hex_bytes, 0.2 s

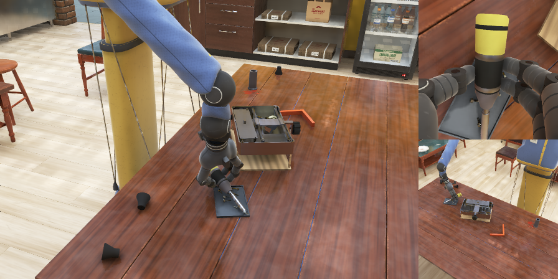R 36 700 1022, 7 91 41, 84 -27 46, 31, tips 0 -27 176, 15 26 178, -15 26 178. Base. Camera 757, 0 48 87, 100 -1 0

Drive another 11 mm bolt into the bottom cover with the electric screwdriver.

7FC80B8059207FC7F9E50800800800800800800800800800800800800
